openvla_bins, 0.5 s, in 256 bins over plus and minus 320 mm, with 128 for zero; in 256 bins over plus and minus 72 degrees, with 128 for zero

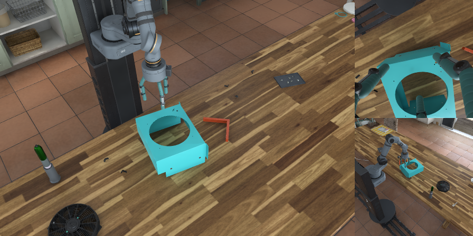R -88 -85 1449, 4 69 72, 59 -60 54, 103. Base. Camera 1205, -4 -69 -72

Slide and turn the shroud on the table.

128 135 135 128 128 128 206 128 128 128
